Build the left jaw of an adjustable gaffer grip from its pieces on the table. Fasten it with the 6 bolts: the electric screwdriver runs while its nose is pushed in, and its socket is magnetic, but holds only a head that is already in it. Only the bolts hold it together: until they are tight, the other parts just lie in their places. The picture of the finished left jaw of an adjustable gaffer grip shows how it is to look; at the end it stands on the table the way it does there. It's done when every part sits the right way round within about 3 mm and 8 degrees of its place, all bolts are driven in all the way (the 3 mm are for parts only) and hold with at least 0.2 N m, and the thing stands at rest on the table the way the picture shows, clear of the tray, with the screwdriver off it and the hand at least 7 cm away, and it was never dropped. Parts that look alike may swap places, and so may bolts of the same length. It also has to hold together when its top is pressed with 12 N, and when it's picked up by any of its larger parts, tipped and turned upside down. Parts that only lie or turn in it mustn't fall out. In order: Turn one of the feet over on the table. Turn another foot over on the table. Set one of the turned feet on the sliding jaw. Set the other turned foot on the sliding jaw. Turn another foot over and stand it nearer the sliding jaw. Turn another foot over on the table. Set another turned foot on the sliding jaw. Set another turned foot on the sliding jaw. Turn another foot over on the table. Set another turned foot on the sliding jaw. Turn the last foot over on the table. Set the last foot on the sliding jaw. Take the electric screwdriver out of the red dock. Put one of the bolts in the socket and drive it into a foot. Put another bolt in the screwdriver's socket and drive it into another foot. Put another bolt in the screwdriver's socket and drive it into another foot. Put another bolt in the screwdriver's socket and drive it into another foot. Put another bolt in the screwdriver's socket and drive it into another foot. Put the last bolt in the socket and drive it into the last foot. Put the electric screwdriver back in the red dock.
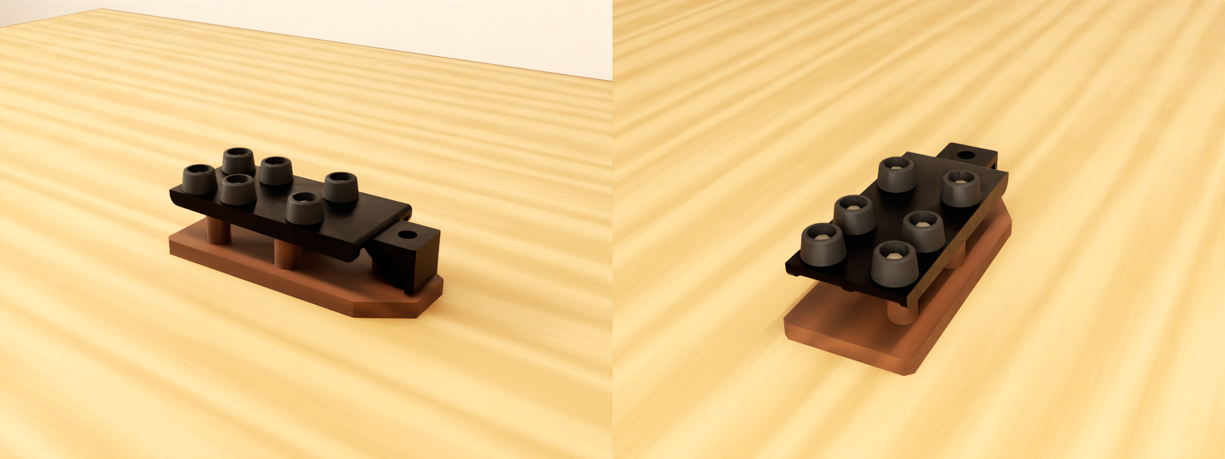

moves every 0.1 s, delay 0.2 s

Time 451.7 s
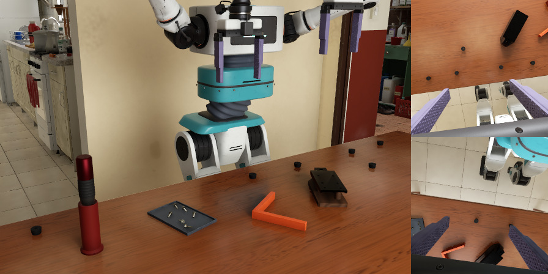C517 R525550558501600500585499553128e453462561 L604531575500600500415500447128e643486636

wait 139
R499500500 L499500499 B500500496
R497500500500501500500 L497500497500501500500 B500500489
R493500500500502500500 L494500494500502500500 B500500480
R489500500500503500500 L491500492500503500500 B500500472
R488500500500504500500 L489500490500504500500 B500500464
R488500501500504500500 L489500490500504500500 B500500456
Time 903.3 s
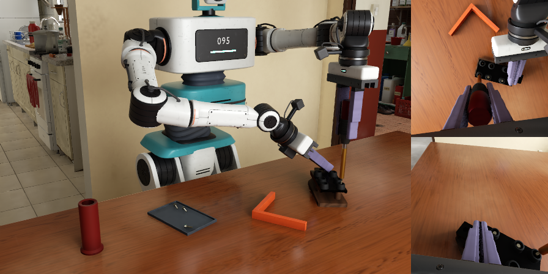C517 R588608524574562526534500406004e465555492 L587575495501600499467501594032e596519569

hold
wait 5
L501500500
L501501500
L501502500
L501502500
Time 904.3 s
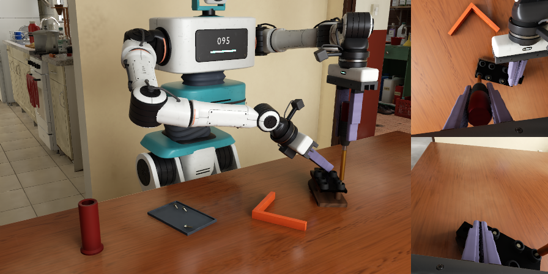C517 R588608524574562526534500406004e465555492 L587576495501600499467501594032e596519569

L500502500
L500502500
L500503499
hold
L501500499
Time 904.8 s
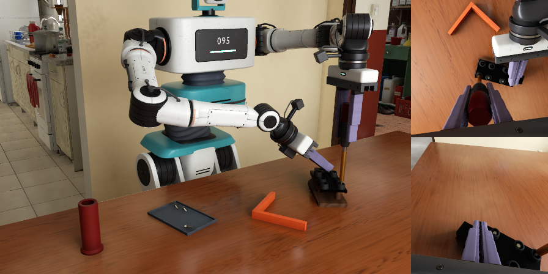C517 R588608524574562526534500406004e465555492 L587577495501600499467501594032e596519569

hold
L500500500
L500500500
hold
hold
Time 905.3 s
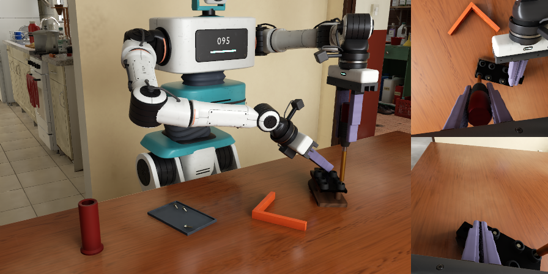C517 R588608524574562526534500406004e465555492 L587577495501600499467501594032e596519569

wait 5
L500501500
L500502500
hold
L501501499
hold
L500501500
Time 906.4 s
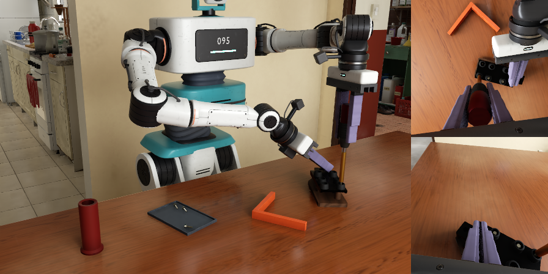C517 R588608524574562526534500406004e465555492 L587577495501600499467501594032e596520569

hold
hold
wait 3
L501501500
hold
L500501500
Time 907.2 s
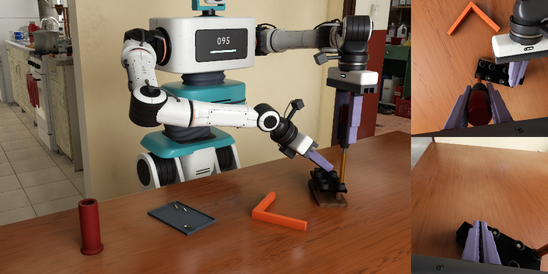C517 R588608524574562526534500406004e465555492 L587578495501600499467501594032e596520569

L500501499
L501502499
L501502500
L500502500
hold
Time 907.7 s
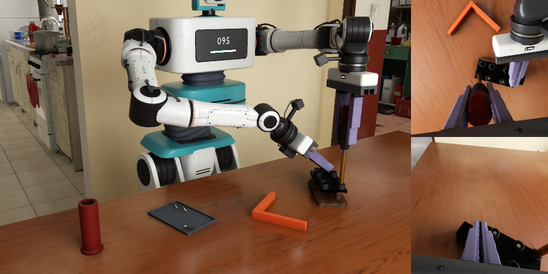C517 R588608524574562526534500406004e465555492 L587579495501600499467501594032e596520569

L500502499
L501503499
L501504500
R498510500 L501505500
L501500499
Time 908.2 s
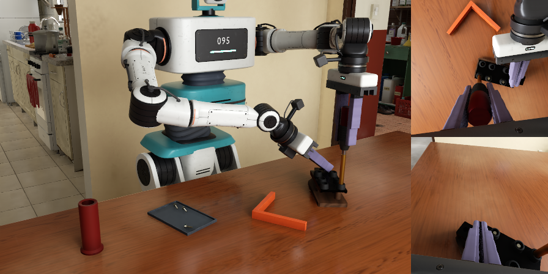C517 R588608524574562526534500406004e465555492 L587579495501600499467501594032e596521569

L501499499
hold
hold
hold
hold
hold
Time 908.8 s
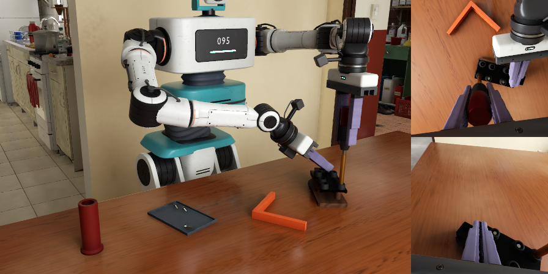C517 R588608524574562526534500406004e465555492 L587579495500600499467501594032e596521569

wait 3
L501501500
L502501500
L501501501
hold
L499501500
hold
L499501499
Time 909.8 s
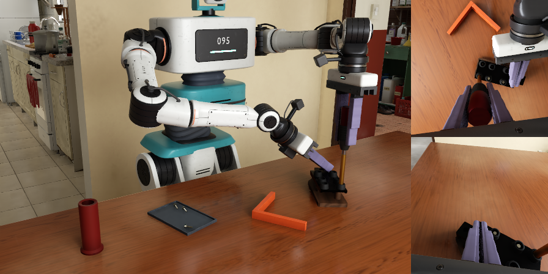C517 R588608524574562526534500406004e465555492 L587579495501600499467501594032e597521570

L500502498501500500500
hold
L501502498
L502502499
L502502500
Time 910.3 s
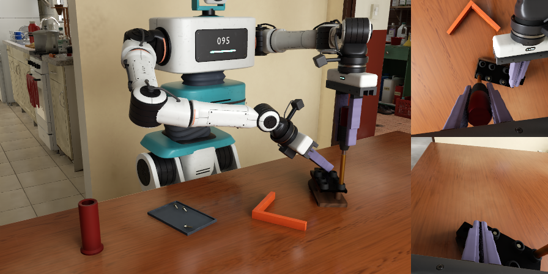C517 R588608524574562526534500406004e465555492 L587579495501600500467500594032e595520568

L501502500
hold
L500502500
hold
hold
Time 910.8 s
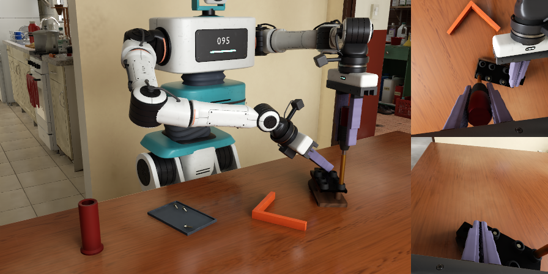C517 R588608524574562526534500406004e465555492 L587579495501600499467501594032e596520569

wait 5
L501504500
L501506500
L501506500
L501506500
L501507500
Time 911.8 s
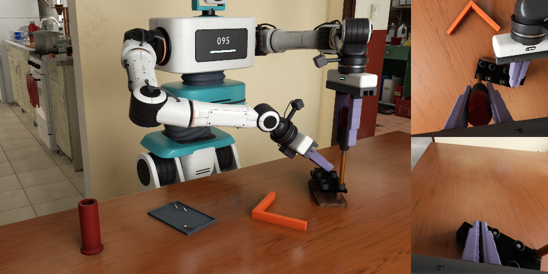C517 R588608524574562526534500406004e465555492 L587580495501600499467501594032e596521569

hold
L501506500
L501507499
hold
L501507500
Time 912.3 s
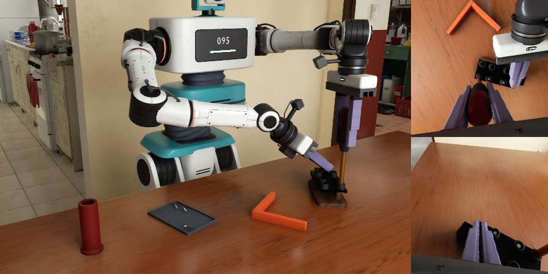C517 R588608524574562526534500406004e465555492 L587580495501600499467501594032e596521569

hold
L501507500
hold
hold
L501507500
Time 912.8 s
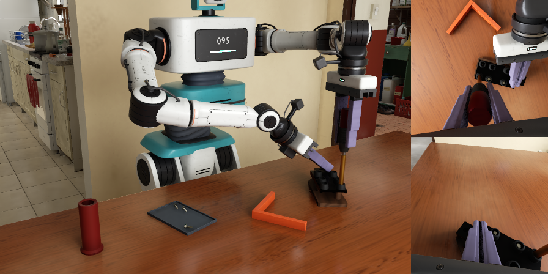C517 R588608524574562526534500406004e465555492 L587580495501600499467501594032e596521569

hold
L501507499
hold
L501507500
hold
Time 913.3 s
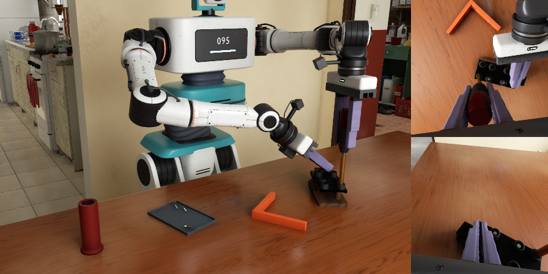C517 R588608524574562526534500406004e465555492 L587581495501600499467501594032e596521569

L501507500
hold
hold
L501507500
hold
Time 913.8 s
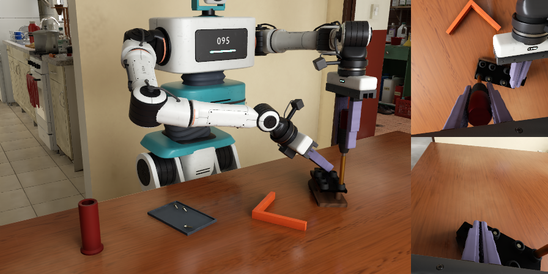C517 R588608524574562526534500406004e465555492 L587581495501600499467501594032e596522569

L501507500
hold
L501507500
hold
L501507500
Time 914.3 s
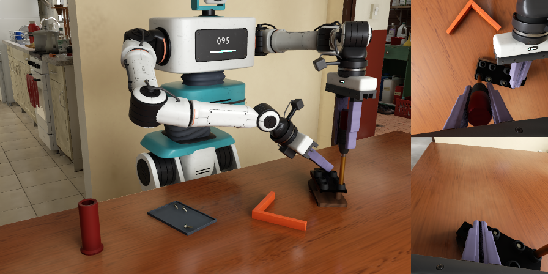C517 R588608524574562526534500406004e465555492 L587581495501600499467501594032e596522569

hold
L501507499
hold
L501508500
hold
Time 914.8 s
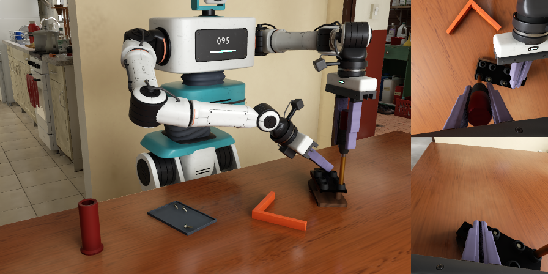C517 R588608524574562526534500406004e465555492 L587581495501600499466501594032e596522569

hold
hold
hold
R498511499
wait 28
L501505500
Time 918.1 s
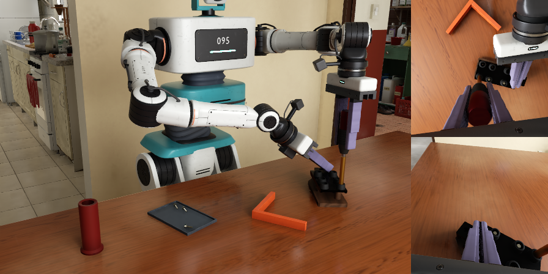C517 R588608524574562526534499406004e465555492 L587581495501600499467501594032e596522569

L500497500
L500488500
L500481502501500500500
L500476507
L498483515
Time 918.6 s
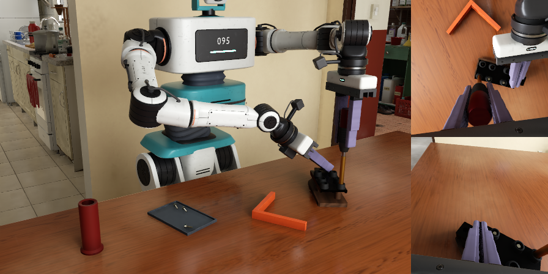C517 R589608524574562526534500406004e465555492 L587578495501600500467501594032e596519569

R497508500 L497489522
R495500499 L496492525
R492493498 L496493524
R487486495 L497494520
R476486491 L498496514
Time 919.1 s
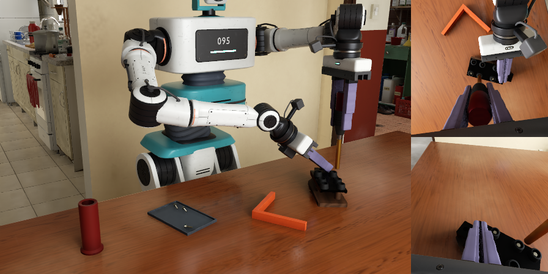C517 R587608524573564526534500406004e464554491 L585571505501600499467501594032e605517578

R464489486500499501500 L499498506
R456493482499495502509 L499499501
R452497481497489506500
R451501481496484509500
R451504481494478511500
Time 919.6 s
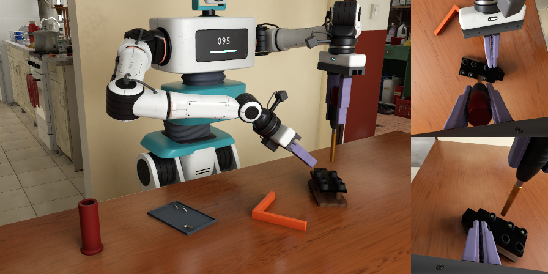C517 R569602516570566528538499408004e446548488 L584569510501600500467500594032e607517580

R450506481492475512500
R450506480491474512500
R451505479489474511500
R451505479488474511500e499484497
R450506478487474510500 Le500497501
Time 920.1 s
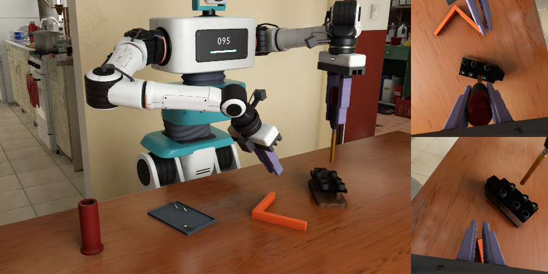C517 R542604506540582540572499431013e440541487 L585569510501600500467500594032e607517580

R450506478487474508500
R449506478486474507500
R450506478485474505500
R450506479485474504500
R450507479485474503500
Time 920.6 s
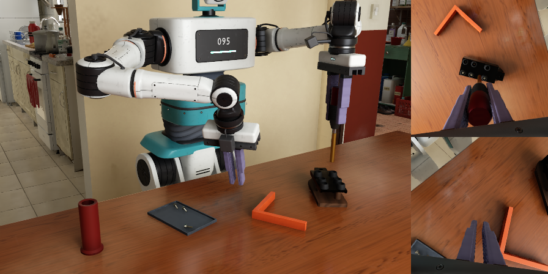C517 R515607494510595529596498473013e433535487 L585569510501600500467500594032e607516580

R453507479485476501500e466491511
R458509482487478500500
R468512486490483499500
R482515493494491500500
R494514497498497500500
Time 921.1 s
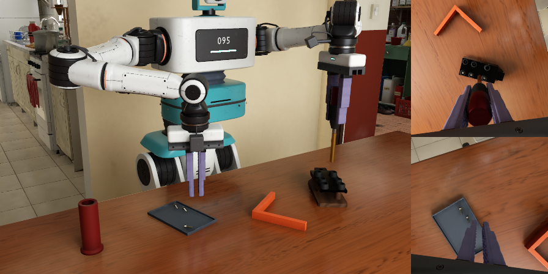C517 R490611484500600504598499518013e415532494 L584569510501600500467500594032e607516580

R499508500
hold
hold
hold
hold
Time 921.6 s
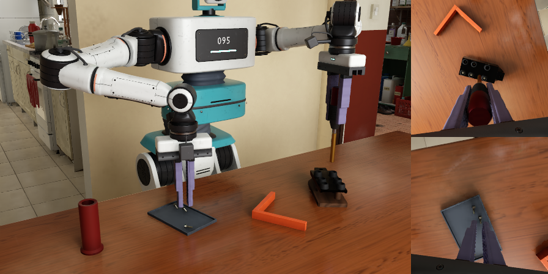C517 R487616483501600500597499523013e414533495 L585570510501600500467500594032e607516580

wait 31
R500503500500496500500
R500507500499491500500
R500509500499492500500
R500508501
R500507500500499500500
R499507500
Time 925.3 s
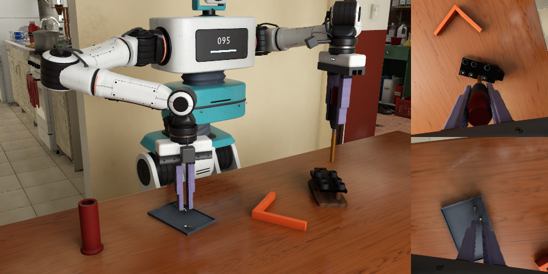C517 R487619483501600500595500532013e414534494 L585570510501600500467500594032e607516580

hold
R500501500
R500501500500500500488
hold
hold
hold
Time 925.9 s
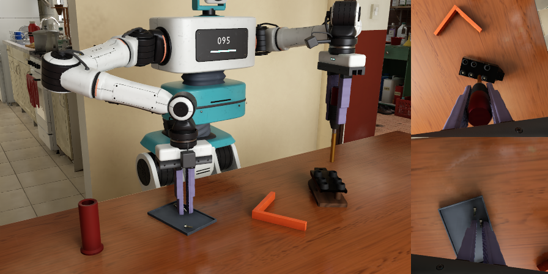C517 R487621483500600500595500533013e414535494 L585570510501600500467500594032e607516580

hold
hold
hold
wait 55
R500497500
R501488501501501500500
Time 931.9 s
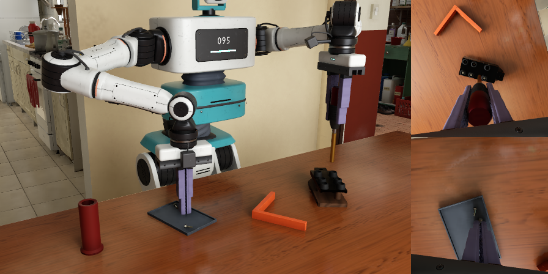C517 R487621483500600500594500533003e414535494 L585570510501600500467500594032e607516580

R507479502503505500500
R518475504507513501500
R529478507512521503500
R538485509515527502500
R543490511517530500500e533502489 L500499500499500503500
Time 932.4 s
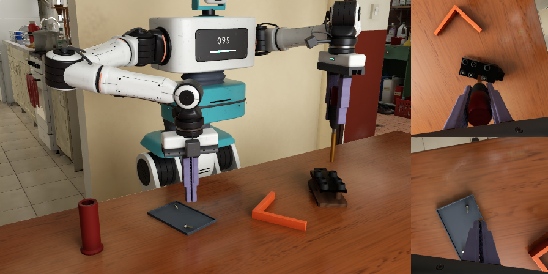C517 R494611485500599511599499514003e421533491 L584569510501600500467500594032e607516580

R544492513518531498500 L498498501497500508500
R545492513517531496500 L497499502495500514500
R545492514516531493500 L495500502493500519500
R545491515515532491500 L494501502492500523500
R546491515514532490500 L494502503492500523500
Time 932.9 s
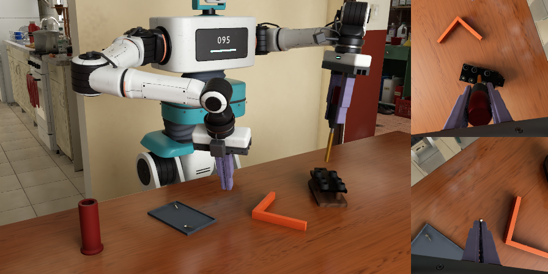C517 R519606491519591538590500457003e434536487 L583569511481598493467500594032e613520586

R547491515513532488500 L495503502492500520500
R547491515512532486500e486509505 L495503501494500515500
R546493514509529485500 L496502501497500509500
R543496513506523487500 L498501500499500504500
R539498513504517490500
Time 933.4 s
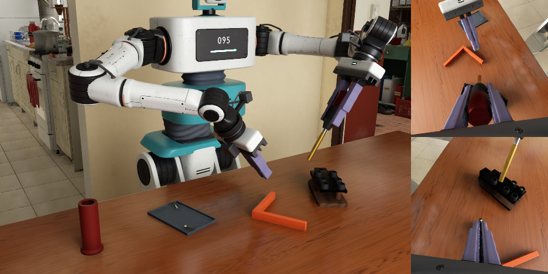C517 R544601499560572534550500414003e431542489 L581571512451585482466500594032e619531596

R535501513503510494500
R530503512501505496500
R522505508
R514504505
hold
